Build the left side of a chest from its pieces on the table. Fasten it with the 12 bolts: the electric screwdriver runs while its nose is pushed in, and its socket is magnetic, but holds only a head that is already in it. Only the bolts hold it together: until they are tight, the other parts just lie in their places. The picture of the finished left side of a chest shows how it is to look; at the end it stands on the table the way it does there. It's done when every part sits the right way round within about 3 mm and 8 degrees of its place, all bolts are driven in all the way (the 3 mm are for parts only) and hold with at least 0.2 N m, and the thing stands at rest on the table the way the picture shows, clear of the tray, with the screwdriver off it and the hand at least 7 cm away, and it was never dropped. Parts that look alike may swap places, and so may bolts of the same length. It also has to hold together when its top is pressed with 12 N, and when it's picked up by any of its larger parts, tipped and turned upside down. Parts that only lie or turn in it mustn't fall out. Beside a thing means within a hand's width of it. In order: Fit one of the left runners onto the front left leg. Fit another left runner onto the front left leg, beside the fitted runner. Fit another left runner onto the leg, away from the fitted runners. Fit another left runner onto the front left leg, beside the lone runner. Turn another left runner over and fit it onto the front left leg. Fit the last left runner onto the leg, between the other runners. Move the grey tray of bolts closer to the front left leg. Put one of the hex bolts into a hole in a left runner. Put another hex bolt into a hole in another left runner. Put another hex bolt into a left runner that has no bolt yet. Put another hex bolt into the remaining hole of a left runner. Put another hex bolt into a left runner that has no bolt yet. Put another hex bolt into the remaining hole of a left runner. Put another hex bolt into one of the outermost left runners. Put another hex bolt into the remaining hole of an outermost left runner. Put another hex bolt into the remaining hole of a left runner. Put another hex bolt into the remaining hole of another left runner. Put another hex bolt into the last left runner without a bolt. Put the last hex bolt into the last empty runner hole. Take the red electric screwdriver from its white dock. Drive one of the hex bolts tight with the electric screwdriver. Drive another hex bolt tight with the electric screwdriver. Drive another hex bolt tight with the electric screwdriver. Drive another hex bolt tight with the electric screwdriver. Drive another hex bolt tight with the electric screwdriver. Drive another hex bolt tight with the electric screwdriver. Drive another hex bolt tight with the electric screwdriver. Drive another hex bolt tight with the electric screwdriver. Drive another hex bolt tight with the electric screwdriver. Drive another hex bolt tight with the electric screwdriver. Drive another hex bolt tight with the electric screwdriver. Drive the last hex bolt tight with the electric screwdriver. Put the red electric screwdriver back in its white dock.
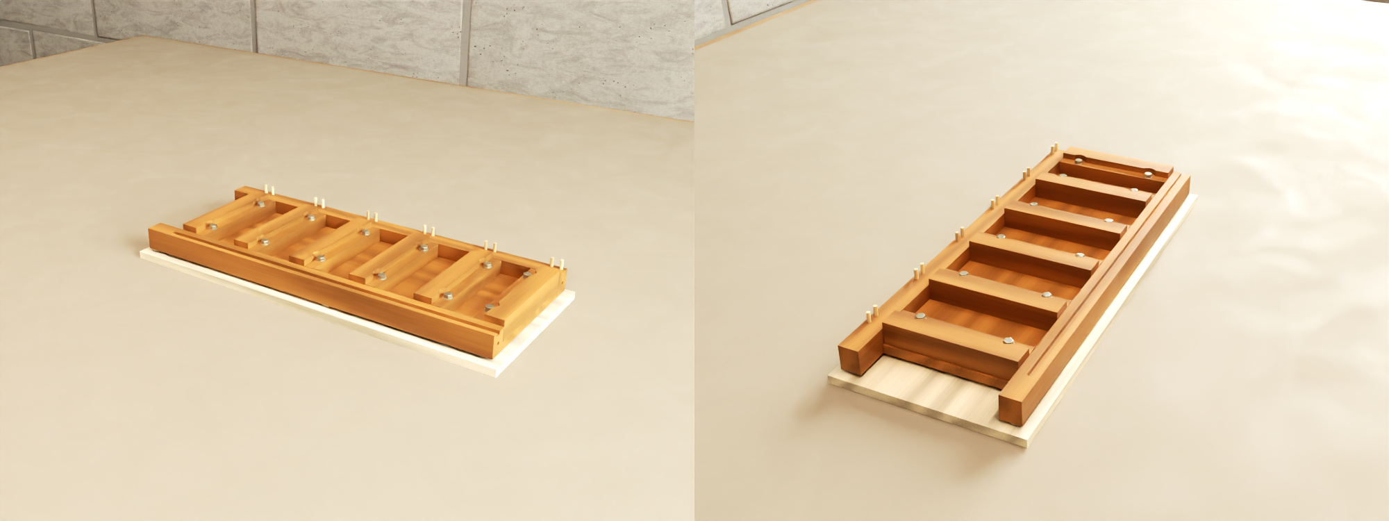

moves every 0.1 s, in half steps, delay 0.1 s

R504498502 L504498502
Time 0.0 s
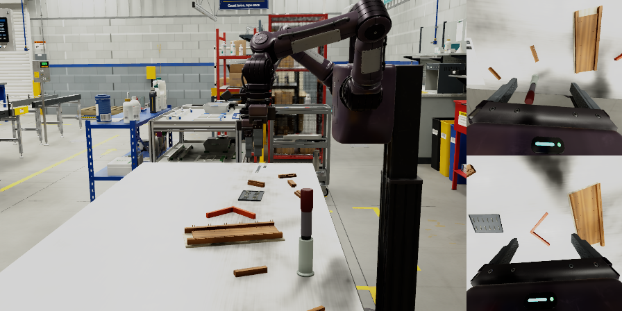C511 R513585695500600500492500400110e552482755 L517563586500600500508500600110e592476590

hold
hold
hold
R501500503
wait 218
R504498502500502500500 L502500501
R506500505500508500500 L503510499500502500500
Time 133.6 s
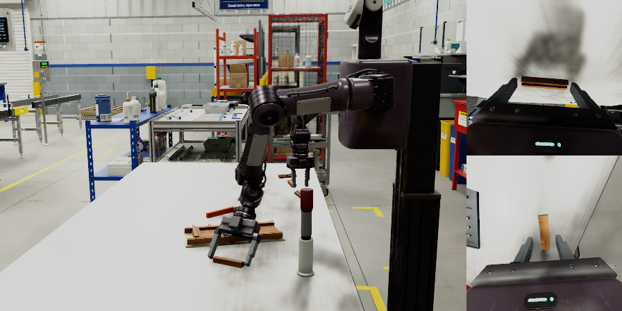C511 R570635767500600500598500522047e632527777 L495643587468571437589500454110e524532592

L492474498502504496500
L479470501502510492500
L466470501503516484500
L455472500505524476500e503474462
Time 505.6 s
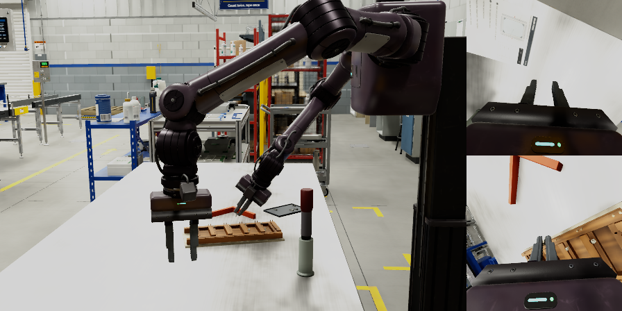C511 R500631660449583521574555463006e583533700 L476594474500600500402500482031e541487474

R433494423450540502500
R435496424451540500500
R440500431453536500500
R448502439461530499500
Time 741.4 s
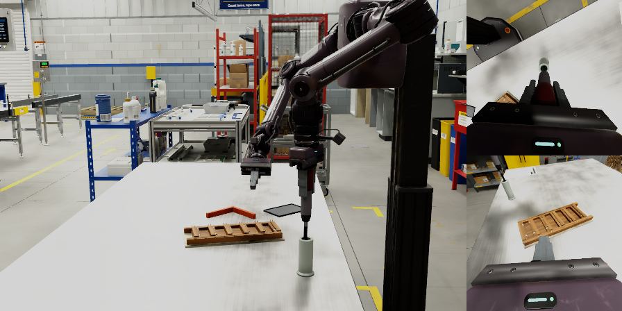C511 R516613680485553416402499517000e562515772 L548591571502600499443500418035e600479540

L504540500
L504534500
L504524502
L501516503
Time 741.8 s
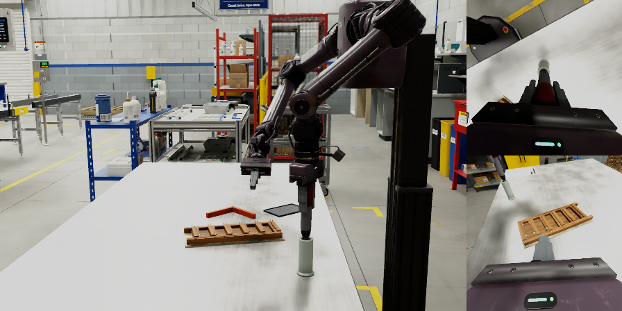C511 R516613680485553416402499517000e562515772 L548601570502600499443500418035e594481540

L501510503
L501504503
hold
hold
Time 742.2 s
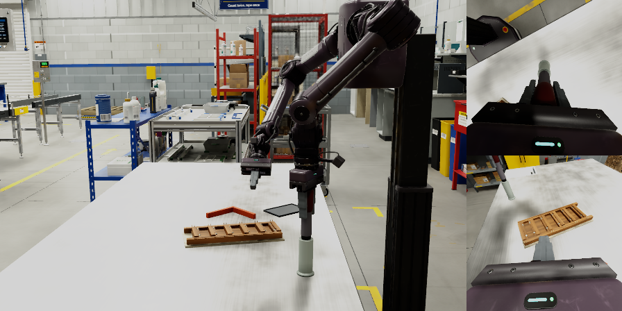C511 R516613680485553416402499517000e562515772 L548604571502600499443501418035e592482541

hold
hold
hold
L500502500499500502531
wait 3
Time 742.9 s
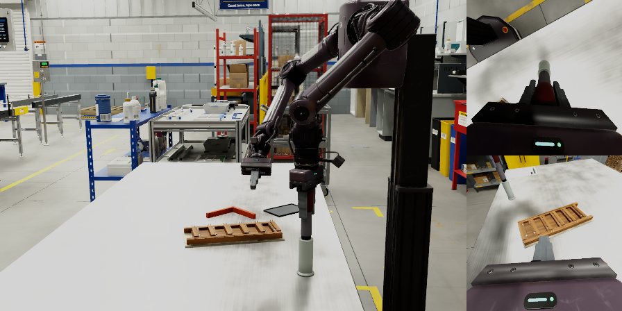C511 R516613680485553416402499517000e561515772 L548604571502600499443500418038e592482541

hold
hold
L505492503
L503484504
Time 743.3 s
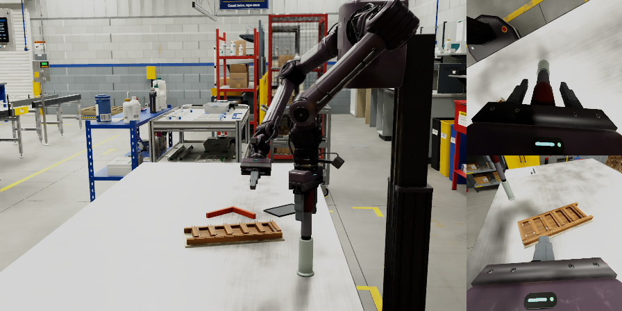C511 R516613680485553416401499517000e561515772 L548605570501600499443500418066e591482541

L501472503
L501456503
L503440504
L505430504
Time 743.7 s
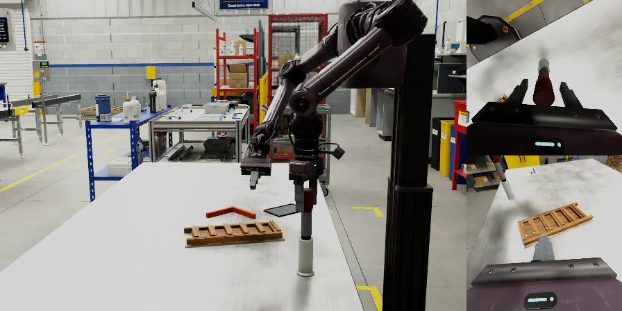C511 R516613680485553416402499517000e562515772 L548597571501600499443500418066e596481540

L503428504e538496501
L501434503
L501448503
L502464501
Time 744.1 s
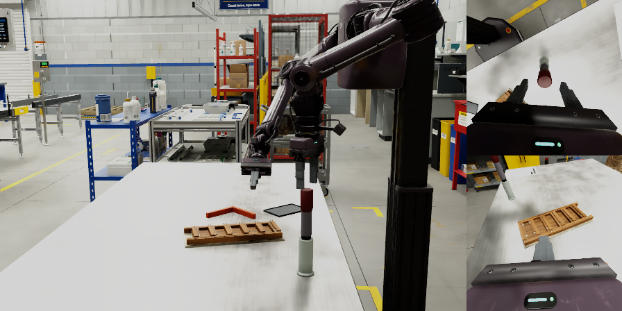C511 R516613680485553416401499517000e562515773 L548582571501600499443500418066e605479540

L502480501
L502492501
hold
hold
hold
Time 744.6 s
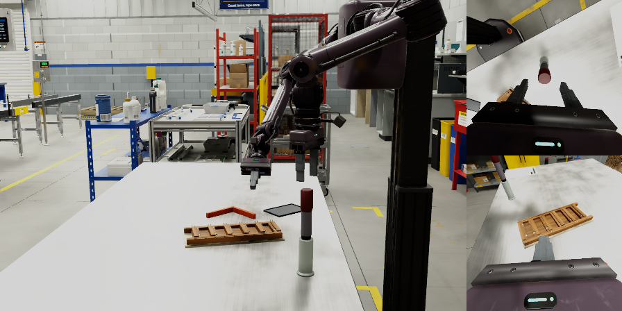C511 R516613680485553416401499517000e561515773 L548579571501600499443500418066e607478540

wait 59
R501498503500500500540
R501498503500500500540
R502498501500500500540
R504500502500500500540
R504500502500500500540
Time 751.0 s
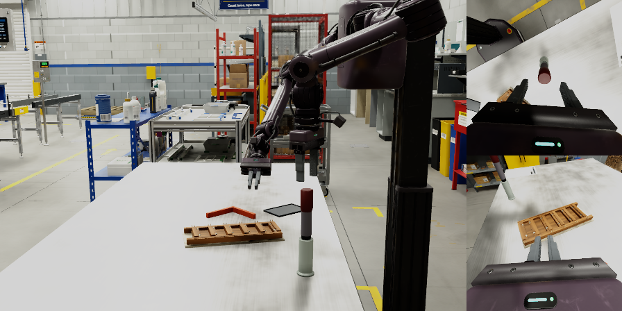C511 R516613680485553416401499517020e561515773 L548579571501600499443500418066e607478540

R504498502500500500533
R502498501
hold
hold
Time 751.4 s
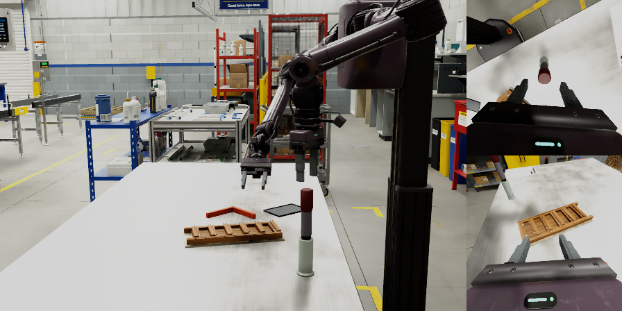C511 R516613680485553416402500517061e561515773 L548579571501600499443500418066e607478540

hold
hold
hold
hold
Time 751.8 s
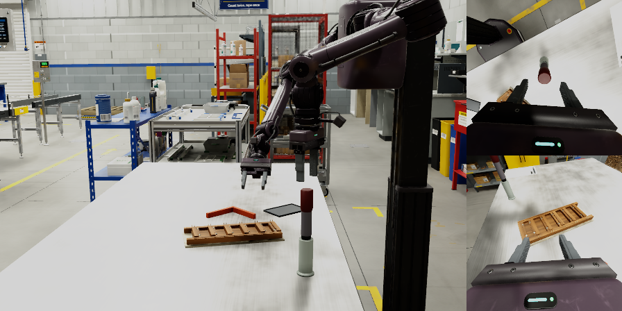C511 R516613680485553416401500517061e561515773 L548579571501600499443500418066e607478540

hold
hold
hold
hold
